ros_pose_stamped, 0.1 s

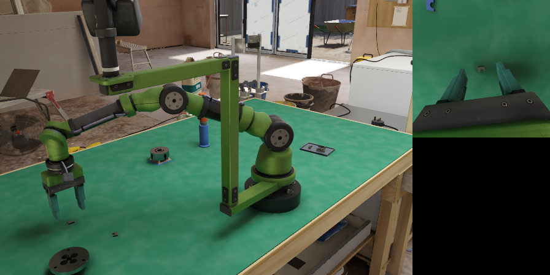R 303 507 53, 0 0 -100, 1 100 0, 60. Camera -605 806 596, 69 -62 -37, -67 -74 -3
pose: {position: {x: 0.3028, y: 0.5066, z: 0.0529}, orientation: {x: 0.006, y: 1.000, z: 0.000, w: 0.001}}
gripper: {position: 0.0599}

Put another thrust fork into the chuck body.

pose: {position: {x: 0.3016, y: 0.5065, z: 0.0369}, orientation: {x: 0.028, y: 1.000, z: -0.001, w: 0.001}}
gripper: {position: 0.0269}
